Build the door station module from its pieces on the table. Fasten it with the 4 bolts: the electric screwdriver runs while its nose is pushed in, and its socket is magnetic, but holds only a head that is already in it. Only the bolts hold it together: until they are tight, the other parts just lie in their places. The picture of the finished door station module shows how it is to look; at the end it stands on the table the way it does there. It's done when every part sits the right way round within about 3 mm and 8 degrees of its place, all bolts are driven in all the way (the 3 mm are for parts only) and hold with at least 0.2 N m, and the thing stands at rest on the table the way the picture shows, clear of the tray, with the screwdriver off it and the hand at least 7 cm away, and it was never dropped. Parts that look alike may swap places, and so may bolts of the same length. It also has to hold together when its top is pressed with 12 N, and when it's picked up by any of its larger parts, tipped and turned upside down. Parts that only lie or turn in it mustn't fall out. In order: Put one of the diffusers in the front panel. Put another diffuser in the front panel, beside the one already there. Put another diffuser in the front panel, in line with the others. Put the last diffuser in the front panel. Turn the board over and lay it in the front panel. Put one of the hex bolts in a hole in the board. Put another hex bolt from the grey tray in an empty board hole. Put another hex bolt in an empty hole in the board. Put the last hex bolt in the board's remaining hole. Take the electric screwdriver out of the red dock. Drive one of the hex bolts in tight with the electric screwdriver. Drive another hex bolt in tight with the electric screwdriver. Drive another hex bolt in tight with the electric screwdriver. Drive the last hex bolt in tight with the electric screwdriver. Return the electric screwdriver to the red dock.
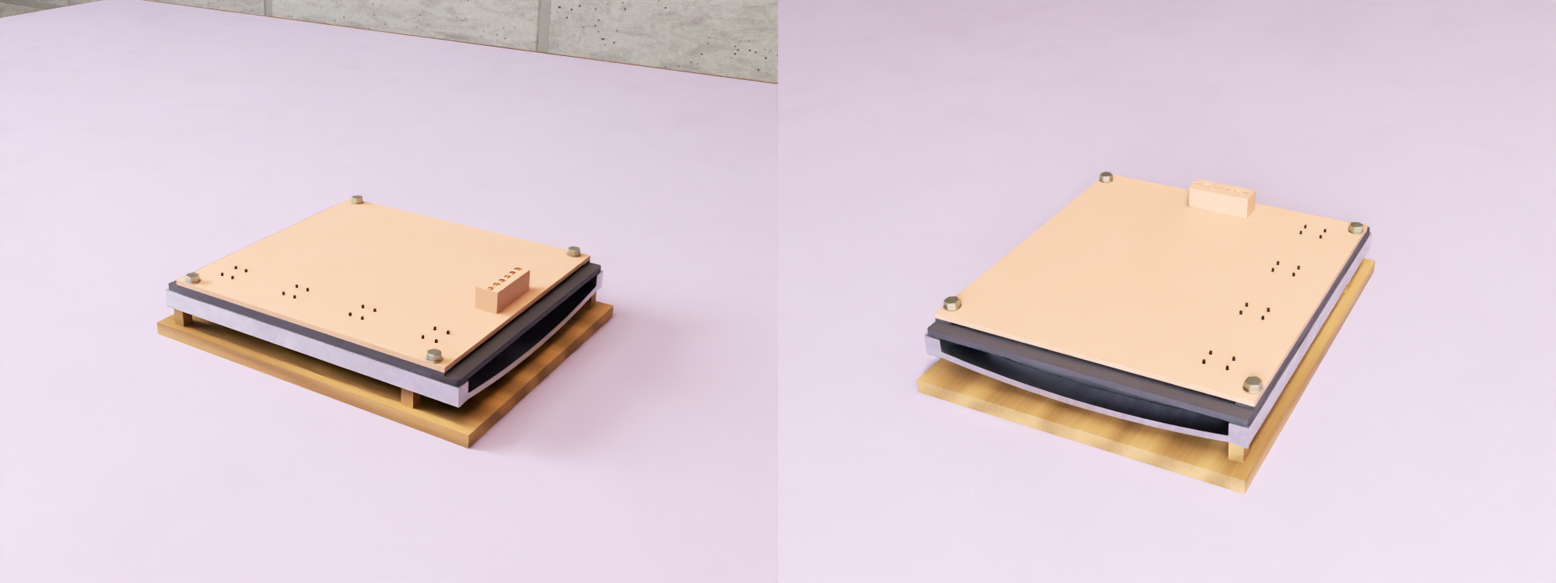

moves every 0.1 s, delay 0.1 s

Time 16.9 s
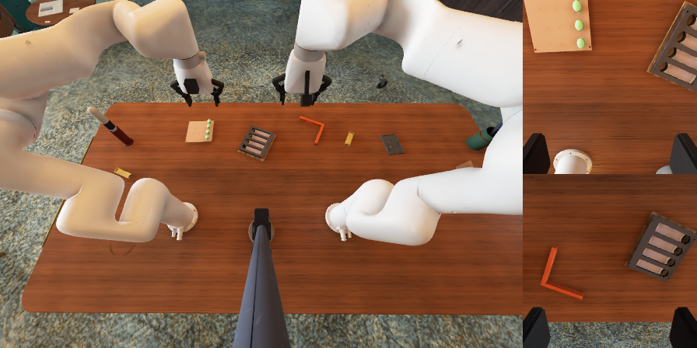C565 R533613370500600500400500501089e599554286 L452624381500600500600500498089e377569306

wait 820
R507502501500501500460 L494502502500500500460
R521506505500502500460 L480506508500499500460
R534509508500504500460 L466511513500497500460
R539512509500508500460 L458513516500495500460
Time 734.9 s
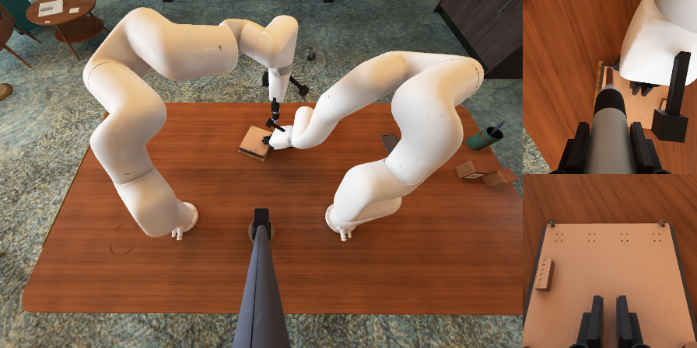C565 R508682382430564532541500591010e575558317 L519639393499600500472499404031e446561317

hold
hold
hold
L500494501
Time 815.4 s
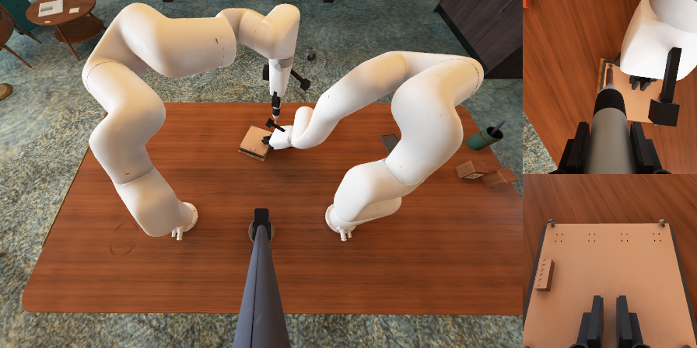C565 R508682382430564532541500591010e575558317 L519633394499600500472499404031e445561317

hold
hold
hold
hold
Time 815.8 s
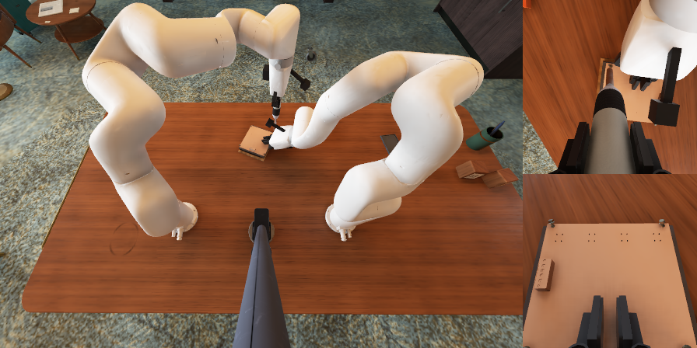C565 R508682382430564532541500591010e575558317 L519633394499600500472499404031e445561317

hold
hold
hold
hold
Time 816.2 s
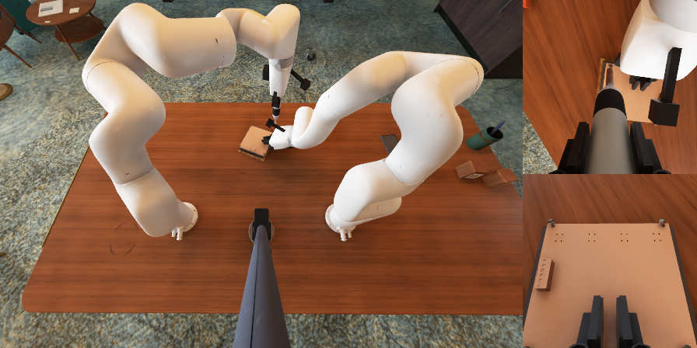C565 R508682382430564532541500591010e575558317 L519633394499600500472499404031e445561317

hold
hold
hold
hold
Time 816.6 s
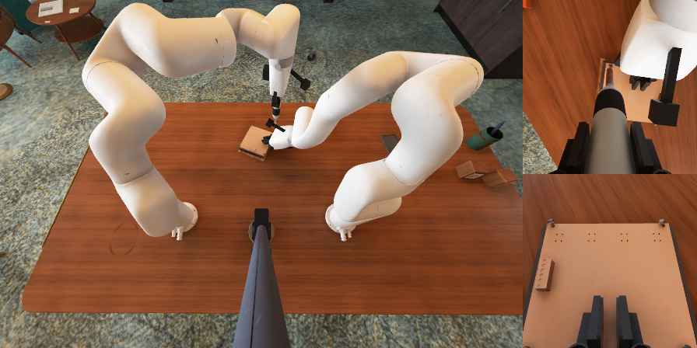C565 R508682382430564532541500591010e575558317 L519633394499600500472499404031e445561317

hold
hold
hold
hold
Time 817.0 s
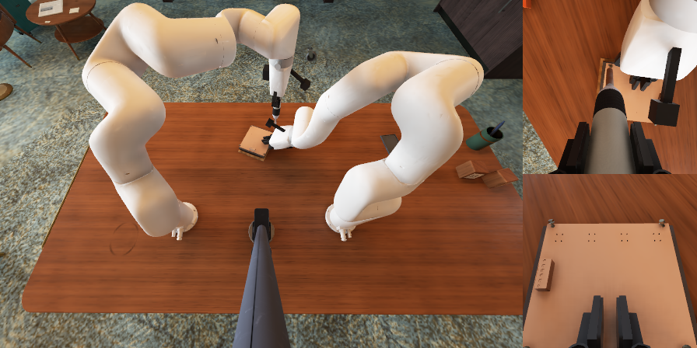C565 R508682382430564532541500591010e575558317 L519633394499600500472499404031e445561317

hold
hold
hold
hold
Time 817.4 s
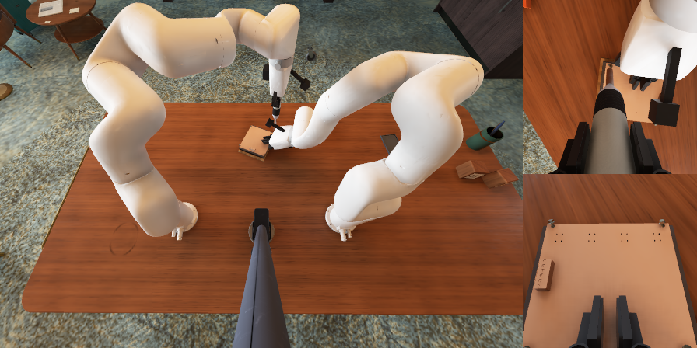C565 R508682382430564532541500591010e575558317 L519633394499600500472499404031e445561317

hold
hold
hold
hold
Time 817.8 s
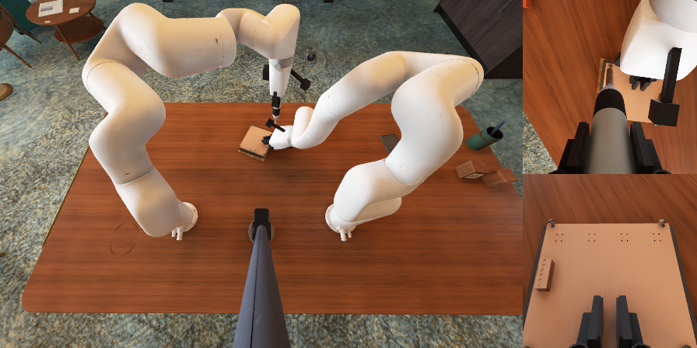C565 R508682382430564532541500591010e575558317 L519633394499600500472499404031e445561317

hold
hold
hold
hold
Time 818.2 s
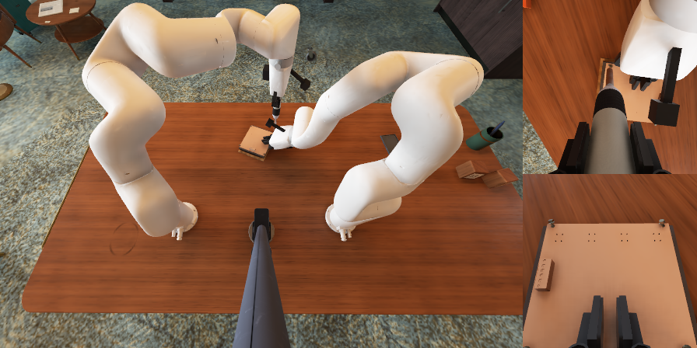C565 R508682382430564532541500591010e575558317 L519633394499600500472499404031e445561317

hold
hold
hold
hold
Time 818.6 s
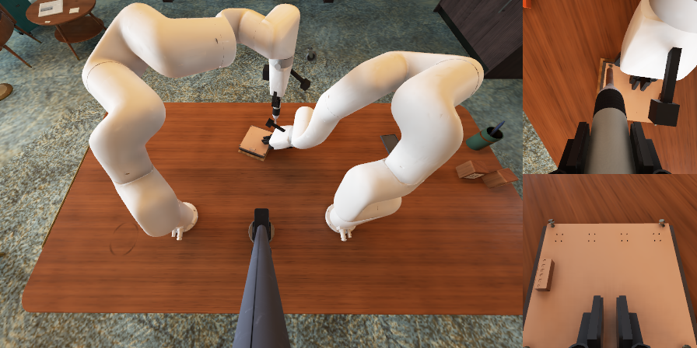C565 R508682382430564532541500591010e575558317 L519633394499600500472499404031e445561317

hold
hold
hold
hold
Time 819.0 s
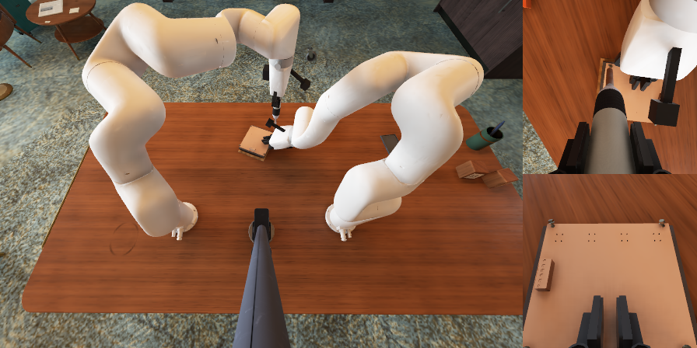C565 R508682382430564532541500591010e575558317 L519633394499600500472499404031e445561317

hold
hold
hold
hold
